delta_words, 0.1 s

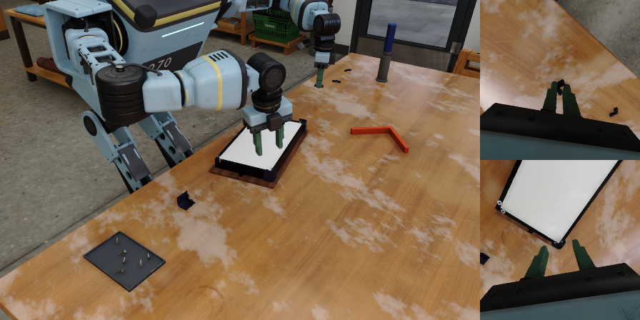R 72 543 894, 8 99 11, 91 -12 40, 47. L 286 588 1409, -3 100 -4, 23 4 97, 12. Base. Camera 645, 0 55 84, 100 0 0

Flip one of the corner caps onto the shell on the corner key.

R left 4 up 6 away 7 tipaway 6 ccw 3 tipright 5 L left 17 up 18 near 29 tipnear 5 ccw 5 tipleft 4 close 1
